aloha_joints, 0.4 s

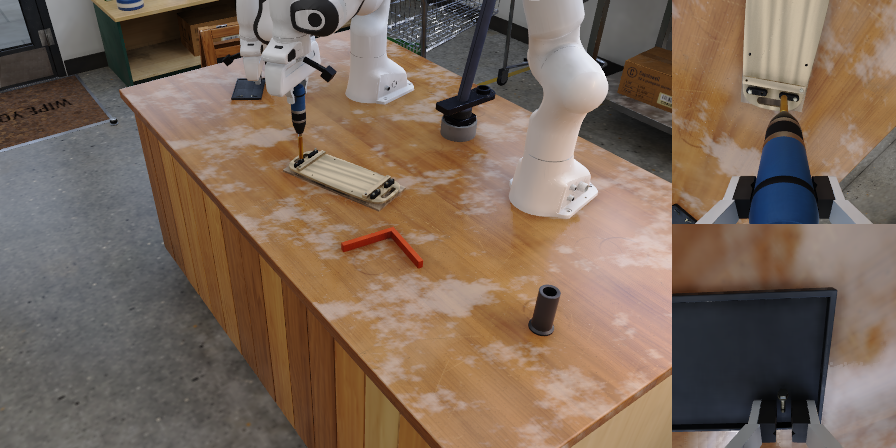R joints -49 20 0 158 -4 4 -188, 310 -631 16, -1 1 -100, -59 -81 0, 9. L joints 28 21 22 110 -10 53 -5, 464 -98 215, -2 4 -100, 87 49 1, 36. Camera 1173 1180 917, -43 -67 -60, -84 55 -2
[0.486, 0.358, 0.391, 1.923, -0.175, 0.931, -0.083, 0.45, -0.849, 0.342, 0.008, 2.751, -0.074, 0.067, -3.280, 0.12]

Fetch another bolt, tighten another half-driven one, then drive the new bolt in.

[0.486, 0.363, 0.390, 1.925, -0.177, 0.925, -0.081, 0.00, -0.846, 0.346, 0.007, 2.750, -0.074, 0.062, -3.277, 0.12]
